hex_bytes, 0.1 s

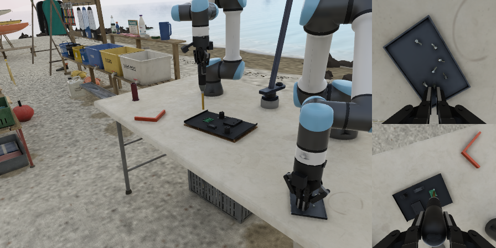R 57 299 1282, 0 100 0, -39 0 92, 36. L 311 560 636, 0 100 1, 66 1 -75, 8. Camera 590, -2 41 91, 100 6 0

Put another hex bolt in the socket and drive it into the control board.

800800800800800800C21800800800800800800E56
